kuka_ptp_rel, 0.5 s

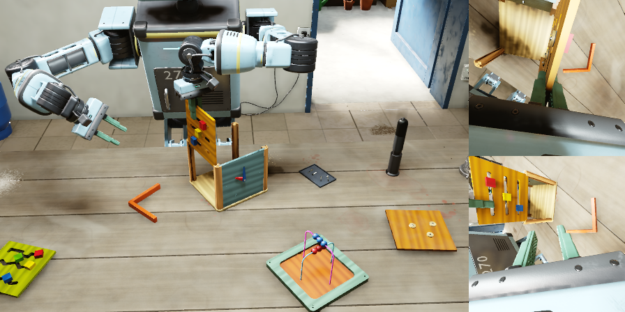R joints 98 58 -70 100 -54 80 -5, 456 -200 303, -19 69 -70, 64 -45 -62, 35. L joints 122 19 -86 116 102 -91 129, 357 23 309, 1 -1 -100, 53 -85 1, 7. Torso joints 457. Base. Camera 1652 130 1049, -82 1 -57, 2 100 -2

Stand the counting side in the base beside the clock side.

L: PTP_REL {A1 -2.79, A2 -0.25, A3 -2.67, A4 1.15, A5 -3.85, A6 1.77, A7 0.89}
L: GRIP(0.0)
